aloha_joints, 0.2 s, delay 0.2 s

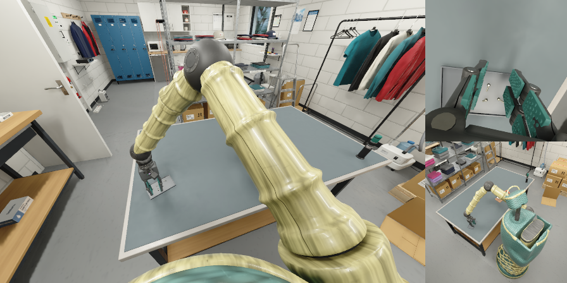R joints 123 -15 38 93 -29 -48 40, 610 216 61, -18 -7 -98, -33 94 0, 37. Torso joints 610. Base. Head -9 38. Camera 135 -12 711, 78 -12 -62, -15 -99 0
[2.141, -0.269, 0.669, 1.616, -0.513, -0.830, 0.695, 0.33, 0.610, 0.000, 0.000, 0.000, -0.155, 0.665]

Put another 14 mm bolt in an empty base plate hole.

[2.120, -0.269, 0.667, 1.618, -0.544, -0.798, 0.732, 0.30, 0.611, 0.000, 0.000, 0.000, -0.156, 0.666]
